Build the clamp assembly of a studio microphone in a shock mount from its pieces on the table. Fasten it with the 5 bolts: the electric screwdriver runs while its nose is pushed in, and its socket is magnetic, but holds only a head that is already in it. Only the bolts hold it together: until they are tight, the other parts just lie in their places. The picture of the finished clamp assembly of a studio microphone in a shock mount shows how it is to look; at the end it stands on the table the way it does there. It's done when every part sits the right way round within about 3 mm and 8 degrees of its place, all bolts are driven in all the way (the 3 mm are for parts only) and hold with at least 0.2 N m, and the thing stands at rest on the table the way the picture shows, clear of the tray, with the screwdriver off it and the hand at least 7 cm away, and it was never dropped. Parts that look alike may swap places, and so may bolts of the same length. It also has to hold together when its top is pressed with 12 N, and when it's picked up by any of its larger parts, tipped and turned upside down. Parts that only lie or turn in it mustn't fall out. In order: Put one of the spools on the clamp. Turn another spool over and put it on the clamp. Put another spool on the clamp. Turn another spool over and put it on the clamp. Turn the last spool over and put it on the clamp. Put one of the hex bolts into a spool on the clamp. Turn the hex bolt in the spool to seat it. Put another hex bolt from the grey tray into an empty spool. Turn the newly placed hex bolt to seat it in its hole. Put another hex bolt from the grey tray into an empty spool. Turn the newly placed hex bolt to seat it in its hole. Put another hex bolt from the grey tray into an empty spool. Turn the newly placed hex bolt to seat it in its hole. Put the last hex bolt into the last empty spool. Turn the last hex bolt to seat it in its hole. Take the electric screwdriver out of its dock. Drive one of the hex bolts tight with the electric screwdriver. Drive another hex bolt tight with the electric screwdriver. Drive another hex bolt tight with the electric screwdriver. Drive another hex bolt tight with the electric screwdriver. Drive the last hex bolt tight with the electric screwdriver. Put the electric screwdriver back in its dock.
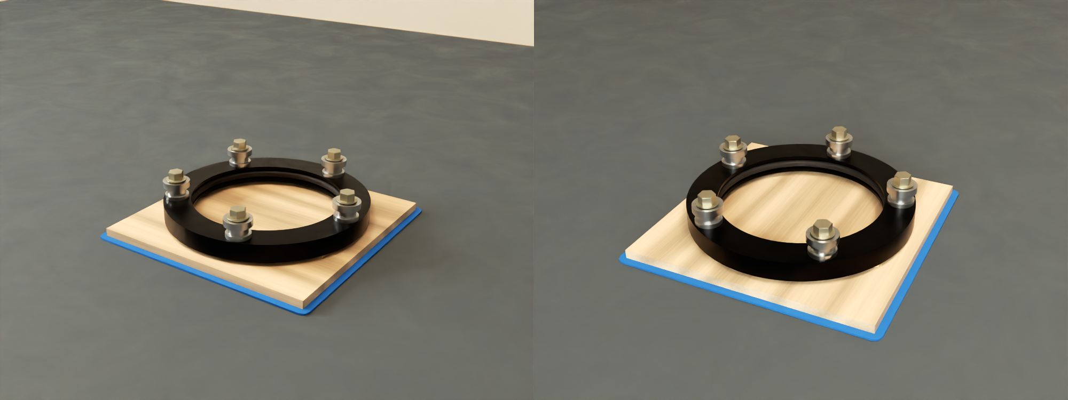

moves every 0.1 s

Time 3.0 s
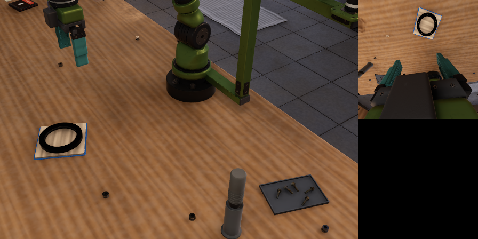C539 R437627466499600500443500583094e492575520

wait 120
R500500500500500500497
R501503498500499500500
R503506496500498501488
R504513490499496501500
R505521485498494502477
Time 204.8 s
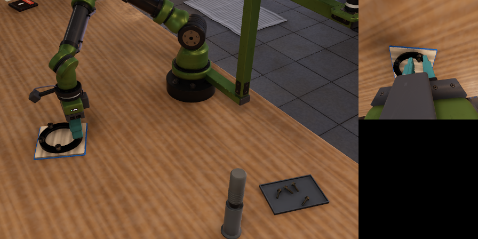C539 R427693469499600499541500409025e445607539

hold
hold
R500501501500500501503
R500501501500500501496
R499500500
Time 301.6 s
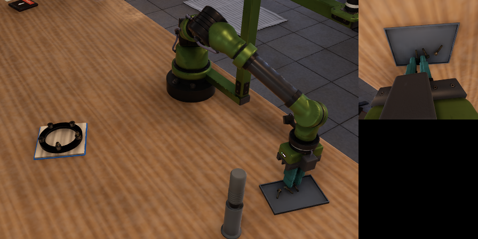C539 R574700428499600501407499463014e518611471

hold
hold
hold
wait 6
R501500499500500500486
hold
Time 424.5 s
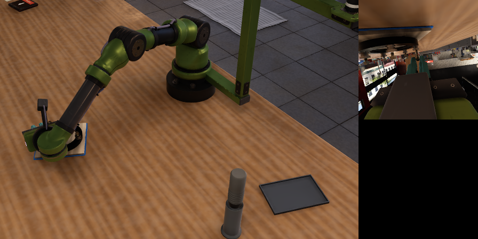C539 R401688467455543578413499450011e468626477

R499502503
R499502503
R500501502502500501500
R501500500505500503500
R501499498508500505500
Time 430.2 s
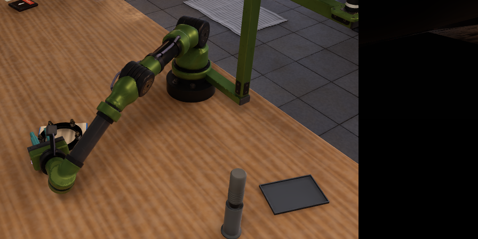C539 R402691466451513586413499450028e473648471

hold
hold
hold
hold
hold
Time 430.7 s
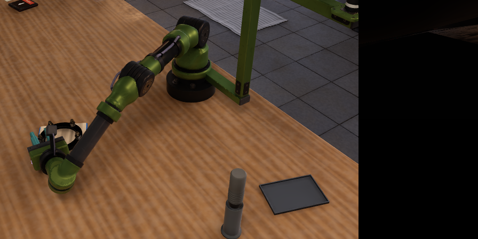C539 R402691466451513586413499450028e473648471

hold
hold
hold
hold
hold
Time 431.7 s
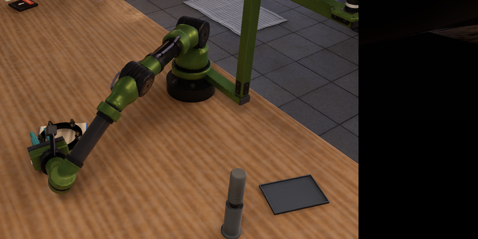C539 R402691466451513586413499450028e473648471

hold
hold
hold
hold
hold
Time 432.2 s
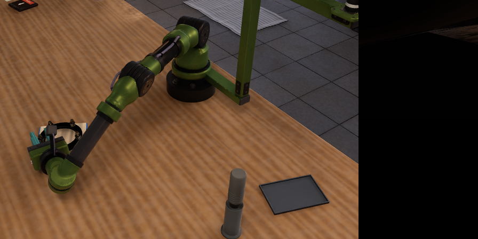C539 R402691466451513586413499450028e473648471

hold
hold
hold
hold
hold
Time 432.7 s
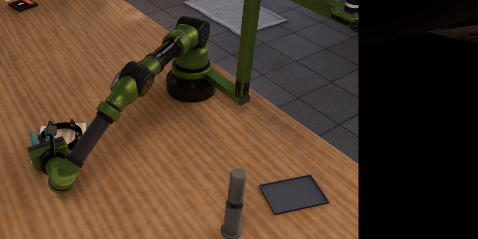C539 R402691466451513586413499450028e473648470

hold
hold
hold
hold
hold
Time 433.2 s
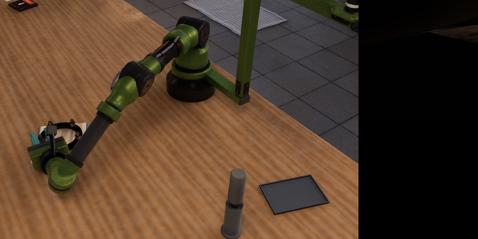C539 R402691466451513586413499450028e473648470

hold
hold
hold
hold
hold
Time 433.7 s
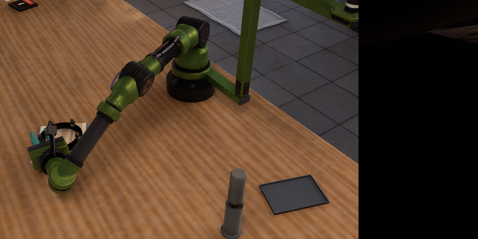C539 R402691466451513586413499450028e473648470

hold
R502501500498499498500
R502500500495499497500
R502499500491499494500
R501499500485499490500
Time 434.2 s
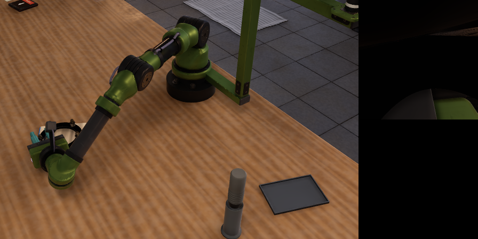C539 R402691466451521585413499450029e473642471

R501500499479498488503
R500500499477498487503
R501501500476499485503
R501501500476499485503
R501501499475499485494
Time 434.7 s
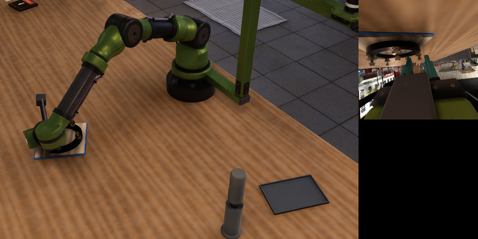C539 R403691466460564565415500448033e465617484

R500501499476499485500
R500501499476499485500e481476541
R500502499476499485500
R500502500476499485500
R500502500477498485500
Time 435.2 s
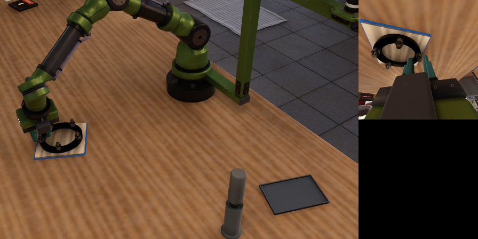C539 R403692466481594529416500446027e456605505

R500502500478498486503
R500503500482499488500
R499502500487500492500
R500502500493500495494
R500502500497500498500
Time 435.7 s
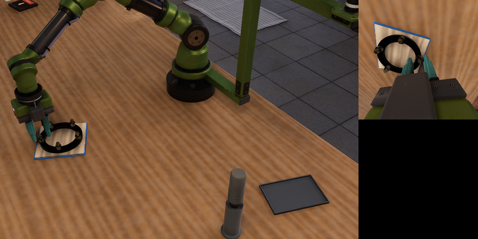C539 R403693466499600501417499444030e450604519

hold
hold
hold
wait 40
R499500499
R498499499500500500485
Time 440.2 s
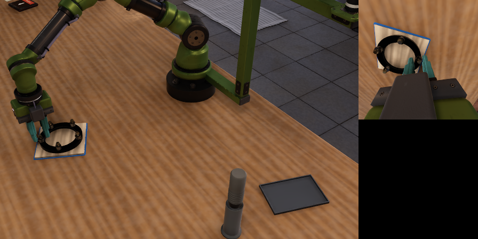C539 R402693465499600500417499444024e450605519

hold
hold
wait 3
R500501500
hold
R500502500500504500500
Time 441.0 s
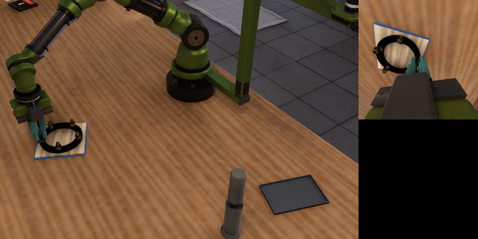C539 R402693465499600500417499445011e449605519

R501502500500513500500
R501502500500526499500
R501502499500542499500
R501502499500552500500e503498494
R501502500500555500500
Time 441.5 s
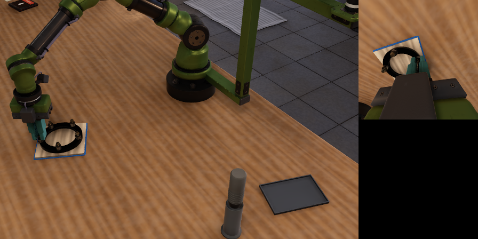C539 R402693465499600500400499509011e451604517

R501502500500556499500
R501502500500556499500
R501502500500556500500
R501501500500556500500
R501501500500556500500
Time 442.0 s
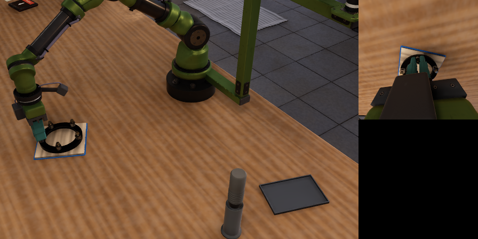C539 R402694465499600500457500590011e454602512

R501501499500556500500
R500501499500556500500
R500501499499556500500e504499493
R500501499499555500500
R500501499500555500500
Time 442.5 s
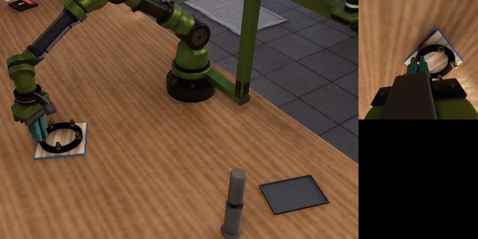C539 R402694465499600500546501589011e458601507

R500501499500556500500
R500501499500556500500
R500501499500555500500
R500501499500555501500
R500501498500556501500
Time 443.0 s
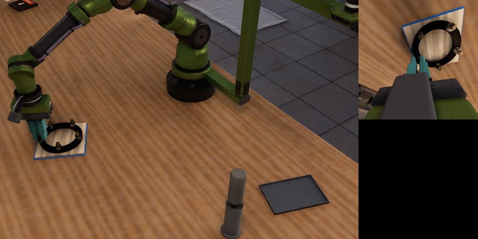C539 R403694465499600500600501495011e462601501

R499500498499556501500
R499500499499555500500
R499500499500555500500e505503491
R499500500500549501500
R499500500500537501500
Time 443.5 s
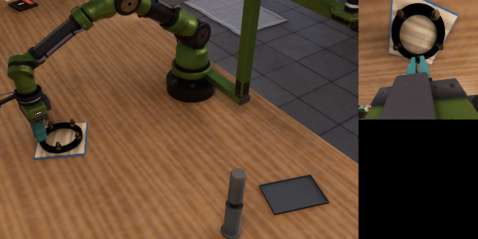C539 R403694465499600500554500416011e465602495

R499500500500523500513
R499500500500511500500
hold
hold
hold
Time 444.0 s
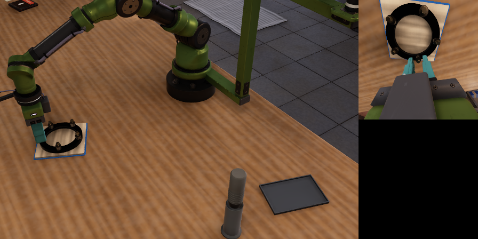C539 R402694465499600500540500408024e466603494

hold
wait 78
R500499500
R500495500
R502490499500498500504
R507484497500495500500
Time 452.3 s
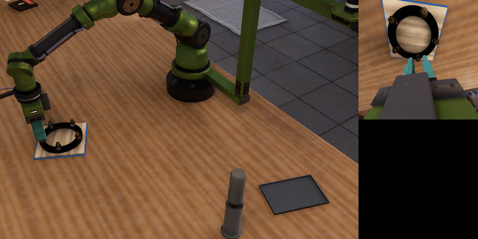C539 R403691465500600500542500409024e467602494

R514479493500490500505
R521477488501482499500
R529479483501475499506
R538482480501469499500
R544486478501465499505
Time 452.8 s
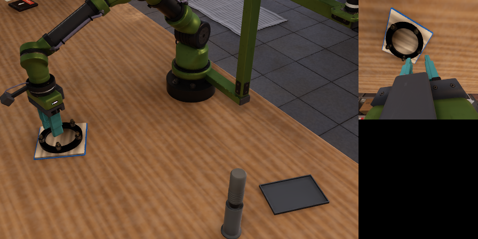C539 R418680457500600501576500435040e476593496

R546487476501463499500
R546487476501462499504
R545487476501463499500
R544488476501463499503
R543486476501463500500
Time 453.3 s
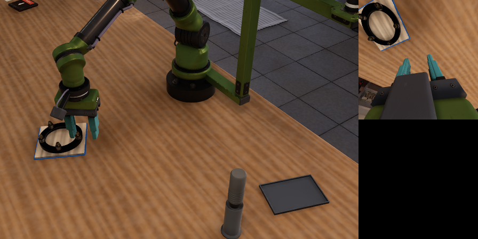C539 R443673444499600503600501500047e487586498

R543485476502463500503
R545484476502463500500
R546484475501463500503
R546485476501463500500
R546487477501463500503
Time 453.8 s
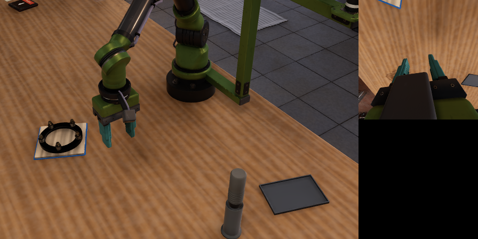C539 R465666432496600504581501559053e495584498

R546487477501463500500
R545487476500464501500
R545488475500464501500
R545488475501463501504
R546488476501463501500
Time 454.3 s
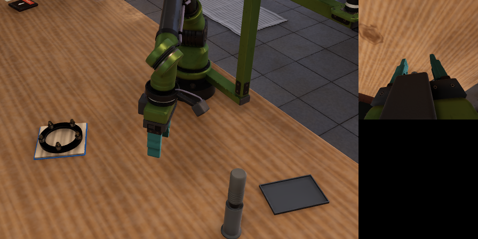C539 R492658418491600501518500598060e502585494

R547489476500463501500
R546489476500463501500
R545489477500463501500
R544489477499463500500
R542490477499463500505
